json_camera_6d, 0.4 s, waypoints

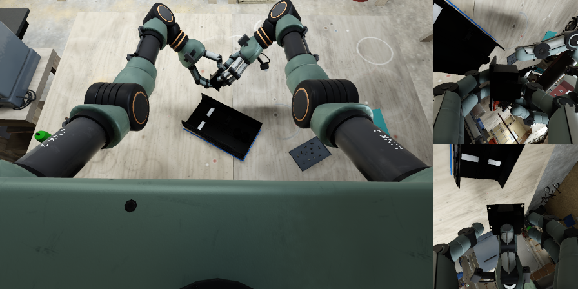R 23 -234 704, -71 50 50, -1 70 -71, 62, tips 0 -40 146, 12 39 146, -12 39 146. L 0 -225 712, 69 51 50, 72 -48 -50, 30, tips 0 24 145, 12 -23 146, -12 -23 146. Base. Camera 830, 0 -36 -93
{"right": {"position": [0.023, -0.234, 0.704], "rotation": [0.703, 0.508, 0.497, -0.006, 0.704, -0.710], "gripper": 0.062, "thumb": [0.000, -0.040, 0.146], "index": [0.012, 0.039, 0.146], "middle": [-0.012, 0.039, 0.146]}, "left": {"position": [0.000, -0.225, 0.712], "rotation": [0.012, -0.708, 0.706, 0.720, -0.484, -0.498], "gripper": 0.030, "thumb": [0.000, 0.024, 0.145], "index": [0.012, -0.023, 0.146], "middle": [-0.012, -0.023, 0.146]}, "base": [0.000, 0.000, 0.000]}

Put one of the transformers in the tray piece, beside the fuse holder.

{"right": {"position": [0.013, -0.227, 0.711], "rotation": [0.703, 0.508, 0.497, -0.007, 0.705, -0.710], "gripper": 0.062, "thumb": [0.000, -0.040, 0.146], "index": [0.012, 0.039, 0.146], "middle": [-0.012, 0.040, 0.146]}, "left": {"position": [0.000, -0.225, 0.711], "rotation": [0.013, -0.708, 0.706, 0.719, -0.484, -0.498], "gripper": 0.015, "thumb": [0.000, -0.008, 0.131], "index": [0.012, 0.004, 0.134], "middle": [-0.012, 0.004, 0.134]}, "base": [0.000, 0.000, 0.000]}
